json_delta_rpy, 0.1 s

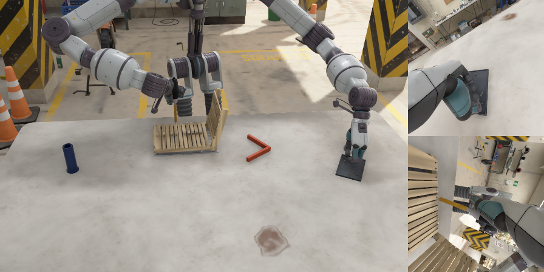R 279 -188 168, 7 90 -43, -99 1 -14, 0, tips 86 117 98, 31 58 100, 7 49 87. L 807 277 23, -11 -7 -99, -91 41 7, 2, tips 24 -42 133, 27 -74 135, 9 -55 93. Base. Camera 1711 -815 966, -75 37 -54, 44 90 0

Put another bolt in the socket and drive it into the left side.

{"right": {"position": {"x": 0.0, "y": 0.4, "z": 0.1}}}
